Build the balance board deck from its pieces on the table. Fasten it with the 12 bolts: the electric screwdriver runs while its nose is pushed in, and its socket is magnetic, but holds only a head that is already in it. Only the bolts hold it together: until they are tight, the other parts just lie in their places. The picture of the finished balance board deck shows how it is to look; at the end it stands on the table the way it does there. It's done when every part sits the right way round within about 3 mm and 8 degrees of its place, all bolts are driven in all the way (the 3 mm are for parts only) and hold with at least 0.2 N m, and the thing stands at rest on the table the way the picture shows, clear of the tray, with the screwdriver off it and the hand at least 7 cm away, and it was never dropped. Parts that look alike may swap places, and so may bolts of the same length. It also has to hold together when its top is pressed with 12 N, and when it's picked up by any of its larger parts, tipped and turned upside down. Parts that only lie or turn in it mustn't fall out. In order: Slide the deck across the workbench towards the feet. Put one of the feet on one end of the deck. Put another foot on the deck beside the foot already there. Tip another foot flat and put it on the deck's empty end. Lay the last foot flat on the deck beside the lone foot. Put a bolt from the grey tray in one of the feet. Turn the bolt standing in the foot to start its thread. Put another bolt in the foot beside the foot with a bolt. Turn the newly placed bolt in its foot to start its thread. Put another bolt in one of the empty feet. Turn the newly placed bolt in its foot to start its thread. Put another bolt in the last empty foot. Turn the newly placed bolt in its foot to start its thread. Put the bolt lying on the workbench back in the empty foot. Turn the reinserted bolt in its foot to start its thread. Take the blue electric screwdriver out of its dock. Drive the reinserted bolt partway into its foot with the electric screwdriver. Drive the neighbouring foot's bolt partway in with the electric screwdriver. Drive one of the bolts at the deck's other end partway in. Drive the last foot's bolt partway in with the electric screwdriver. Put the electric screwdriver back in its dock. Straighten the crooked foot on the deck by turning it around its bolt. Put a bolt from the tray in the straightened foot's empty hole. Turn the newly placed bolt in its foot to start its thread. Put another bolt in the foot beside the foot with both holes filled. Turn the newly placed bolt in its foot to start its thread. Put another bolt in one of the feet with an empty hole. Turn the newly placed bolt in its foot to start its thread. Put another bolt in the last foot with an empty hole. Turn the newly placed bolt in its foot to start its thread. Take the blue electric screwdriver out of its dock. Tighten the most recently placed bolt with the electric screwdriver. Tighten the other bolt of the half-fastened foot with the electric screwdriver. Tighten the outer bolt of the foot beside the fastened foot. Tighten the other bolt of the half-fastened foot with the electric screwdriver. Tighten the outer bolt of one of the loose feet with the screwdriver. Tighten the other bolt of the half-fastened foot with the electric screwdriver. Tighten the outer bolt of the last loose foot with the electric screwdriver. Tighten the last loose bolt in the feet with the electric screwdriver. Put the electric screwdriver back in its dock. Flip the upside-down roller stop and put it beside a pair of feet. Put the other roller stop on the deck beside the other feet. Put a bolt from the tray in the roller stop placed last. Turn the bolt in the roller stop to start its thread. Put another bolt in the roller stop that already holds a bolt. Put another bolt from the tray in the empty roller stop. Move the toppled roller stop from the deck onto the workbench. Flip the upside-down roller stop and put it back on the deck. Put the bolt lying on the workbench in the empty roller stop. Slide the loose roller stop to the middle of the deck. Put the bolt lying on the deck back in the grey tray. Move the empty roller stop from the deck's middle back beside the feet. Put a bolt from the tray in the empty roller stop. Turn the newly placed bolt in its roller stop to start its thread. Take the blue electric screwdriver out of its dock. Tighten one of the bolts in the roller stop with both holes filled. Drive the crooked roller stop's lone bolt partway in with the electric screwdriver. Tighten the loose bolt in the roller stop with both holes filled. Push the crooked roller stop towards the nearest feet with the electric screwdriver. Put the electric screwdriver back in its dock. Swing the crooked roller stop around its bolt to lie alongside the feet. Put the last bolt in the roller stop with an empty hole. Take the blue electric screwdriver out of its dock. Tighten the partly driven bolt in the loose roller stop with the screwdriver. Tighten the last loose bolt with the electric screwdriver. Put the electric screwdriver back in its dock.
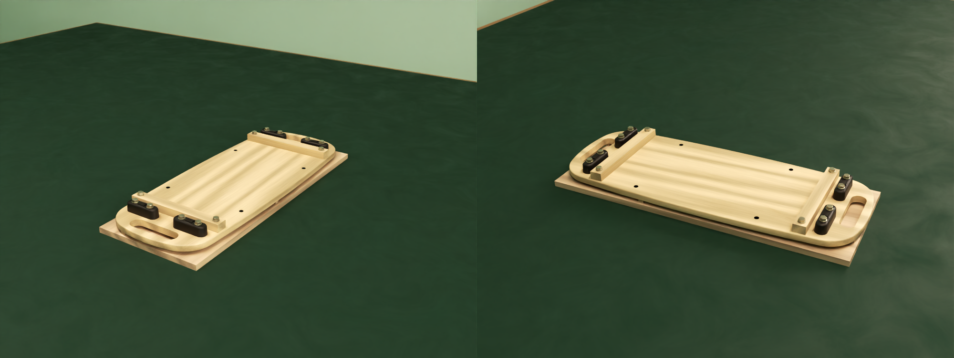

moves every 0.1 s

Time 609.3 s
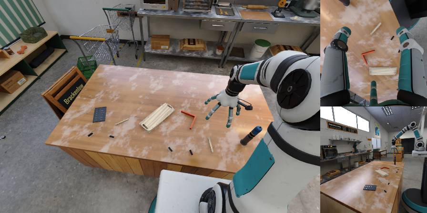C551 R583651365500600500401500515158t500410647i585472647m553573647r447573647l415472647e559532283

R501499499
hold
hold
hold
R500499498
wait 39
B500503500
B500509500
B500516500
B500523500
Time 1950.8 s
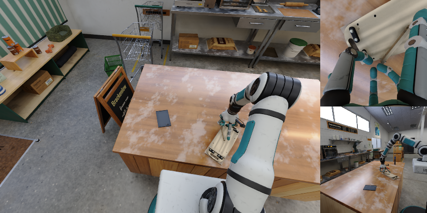C551 R615713380507600496410508542016t500484632i612463630m509513632r490513632l391464632e583572323

R499504499500491500500
R500501499
hold
hold
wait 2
R500501499
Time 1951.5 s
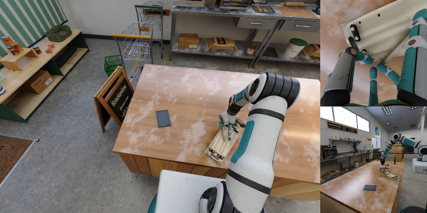C551 R615714380507600496408508538016t500484632i612463630m509513632r490513632l391465632e583573324

R500503500
R500504500
R500503499
R500501499
hold
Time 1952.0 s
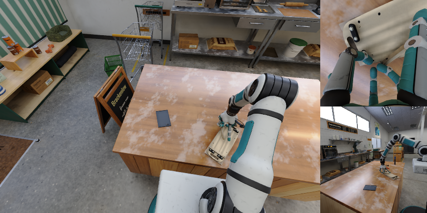C551 R615716380507600496408508538016t500484632i612463630m509513632r490513632l391465632e584574325

Rt500501500i501500499m499499500r501499500
Rt500504500m497496500r503497500
hold
Rt500504500m497496500r503496500
Rt500505500m497496500r502496500
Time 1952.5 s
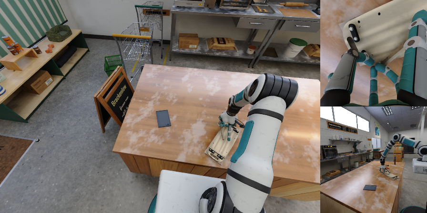C551 R615716380507600496408508538007t500488632i611464631m506509633r493510632l391465632e584574325

Rm497496500r502496500
Rt500505500m497496501r503496500
Rt500505500m496496502r504496500
Rr505495502
Rt500501499i501500499m498499499r502499498l497499497
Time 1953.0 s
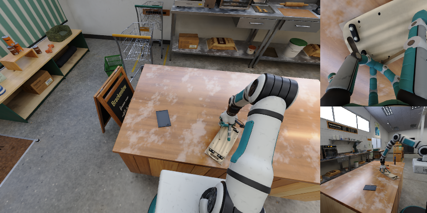C551 R615716380507600496408508538000t500494634i611464631m504504635r495506636l391465632e584574325

Rt500501499m497498499r503498497l498499498
Rt500502498i500500499
Rt500502499i500500499l499500499
hold
Ri502499498
hold
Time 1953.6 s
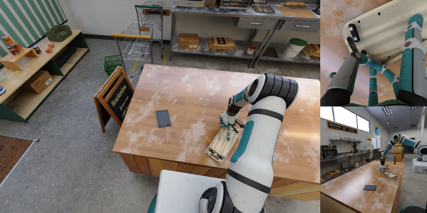C551 R615716380507600496408508538000t500493633i607465635m503503635r494506635l393465634e584574325

Ri502499498l496499497
Rt500500498i503499498m500501499r502500497
Rt500496499i505498495m503505499r500503498
Rt500493499i507498494m505509499r498505497l497499497
Rt500493500m505508499r498505498
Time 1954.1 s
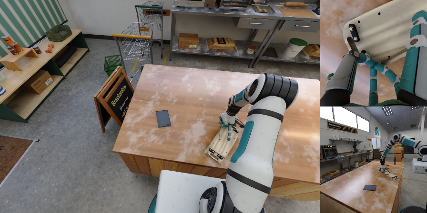C551 R615716380507600496408508538006t500489632i611464630m506508633r493509633l389464631e584574325

Rr498503499l498499498
hold
hold
hold
R500499500
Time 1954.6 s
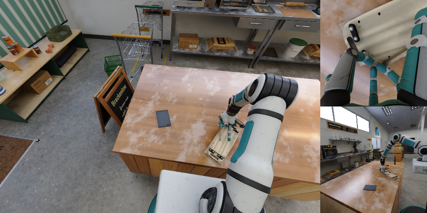C551 R615716380507600496408508538012t500486632i613463629m509512633r492511632l387463629e584574325

R500499501t500501500m499499500r501499500
Rt500504500m497496500r503496500
Rt500505500
Rt500505500m497496500r503496500
Rt500505500m496496499r503496500
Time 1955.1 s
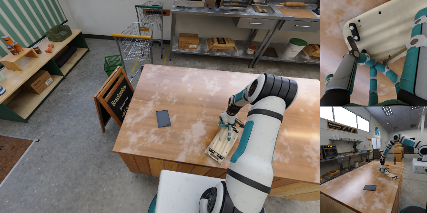C551 R615716380507600496408508538004t500491632i613463629m507508633r493507633l387463629e584574325

Rt500505500m496495500r504496501
Rt500501500m497498500r503498500
Rt500501499i499500501m497498498r503499498l502500502
Rt500502499i498501502m497498497r503498497l502501502
Rl502501502
Ri498501502
Rl501500501
Ri499500501
hold
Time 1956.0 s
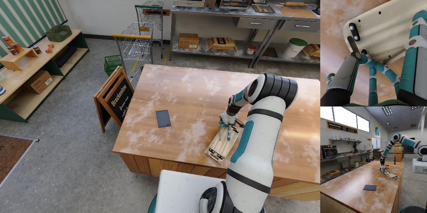C551 R615716380507600496408508538000t500494633i611464631m506506634r493505634l390464632e584574325

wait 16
Rt500501499r503499498
Rt500497499i500500499m499501498r501502498l499500499
R500498499500505500500t500491500i502499498m503506499r498507499l498499498
R501497499502524499500t500488500i503499497m505509499r496509499
R501496500503543498500m504508499l497499497
R500494499504552498500r497505500
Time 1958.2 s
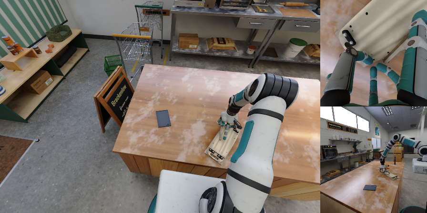C551 R616715381507600496426508567017t500483633i611464631m510513633r491513633l389464631e584574325

R500493499504554498500
R500492499504554498500
R500492499504553498500t500498500m501502500r499502500
R502491497504553499500t500497500m502503500r498503500
R504490495504554500500
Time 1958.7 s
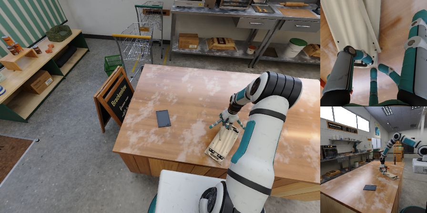C551 R616711380506600497517502599024t500480633i611464631m512516632r489516633l389464631e583571323

R507490492504554500500
R508490489504553501500
R508490488504553501500
R507491488503552501500
R505491491502547502500
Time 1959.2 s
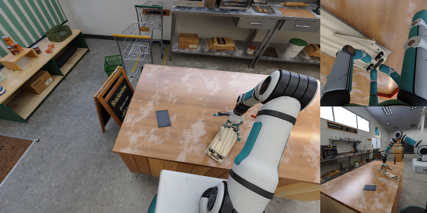C551 R620706375503600499592498539028t500478633i611464631m513518632r487518633l389464631e586566318

R504492492501540502500
R504494494501528501500
R503496496501517501500
R501498497
R500499498500502500500
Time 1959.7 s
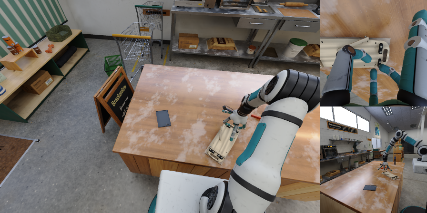C551 R621704373500600500600500493028t500478633i611464631m513518632r487518633l389464631e587564316

hold
hold
hold
hold
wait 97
R498499498500490500500
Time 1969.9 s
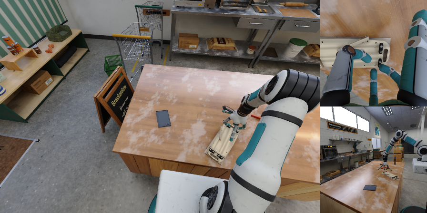C551 R621704373500600500600500495028t500478633i611464631m513518632r487518633l389464631e587564316

R496500497500472500500
R494501495500459500500
R493502494500455500500
R493502495500455500500
R494501495500455500500
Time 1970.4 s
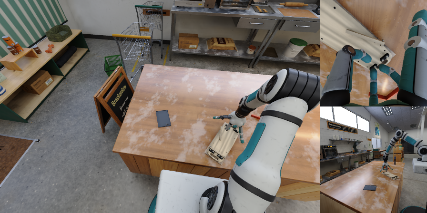C551 R618705370500600500576500565028t500478633i611464631m513518632r487518633l389464631e586563316

R494501495500455500500
R494501495500455500500
R493502494500455500500
R493502494500455500500
R494502494500455500500
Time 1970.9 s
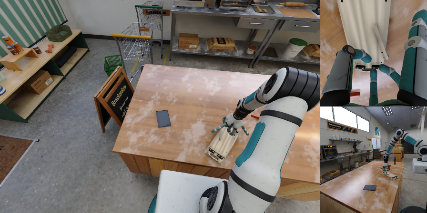C551 R615707368500600500501500600028t500478633i611464631m513518632r487518633l389464631e585562315

R494501494500455500500
R493501494500455500500
R493501495500455500500
R494501495500455500500
R494501495500455500500
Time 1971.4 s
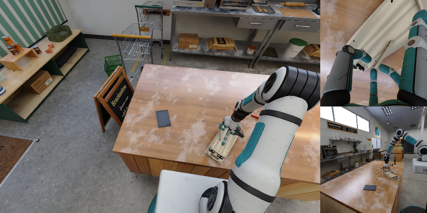C551 R611708365500600500426500567028t500478633i611464631m513518632r487518633l389464631e584561315

R491503494500461500500
R489505492500472500500
R490505492500483500500
R493503493500491500500
R496502496500496500500
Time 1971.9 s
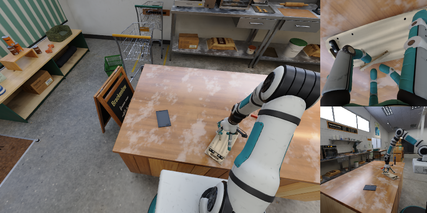C551 R607710362500600500406500533028t500478633i611464631m513518632r487518633l389464631e582560315

R499500498500498500500
hold
hold
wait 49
R498502502
R495509508
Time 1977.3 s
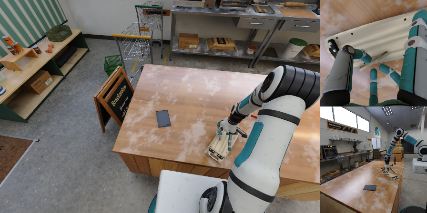C551 R606711363500600500405500532028t500478633i611464631m513518632r487518633l389464631e582561316

R494513510
R495513507
R497510503
R499509500
R500507499
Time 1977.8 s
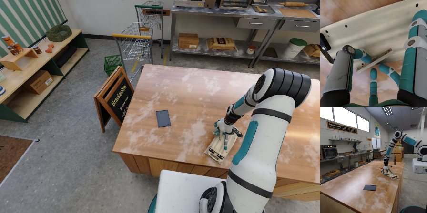C551 R604717366500600500405500532028t500478633i611464631m513518632r487518633l389464631e582566320

hold
hold
Rt500502500m499499500r501499500
Rt500505500m497496500r503496500
Rt500506500
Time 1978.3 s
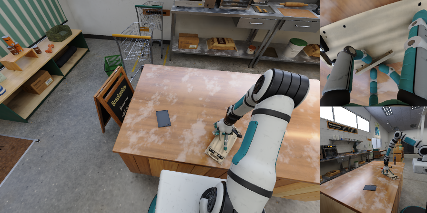C551 R604718366500600500405500532023t500481633i611464631m511516633r489516633l389464631e582567321

Rt500505500m497496500r503496500
Rt500505500m497496500r503495500
Rt500505500m497496500r503496500
Rt500505500m497496500r503495500
Rt500501500m499498500r501498500
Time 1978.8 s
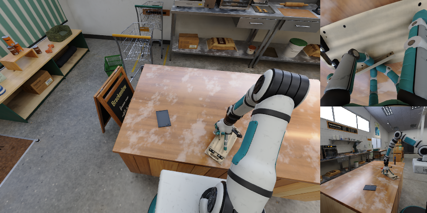C551 R604718366500600500405500532009t500489633i611464631m508511633r493510633l389464631e582567321

Rt500503498i501500499m499498498r502498498l499500499
Rt500505496i498501502m497496497r503496496l502501502
Ri494502505r503496497l506502505
Ri492502506m498497498l507502506
Ri493502506l507502506
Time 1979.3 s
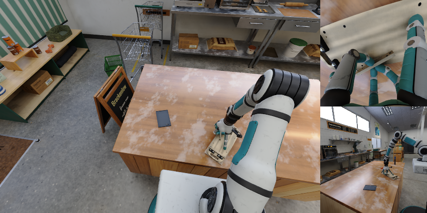C551 R604718366500600500405500532006t500489632i605466636m506510632r494509633l395466636e582567321

Ri494502505l506502505
Ri494502504r501496497
Rt500503498i496502503r501497498
Rt500502499i498501501
hold
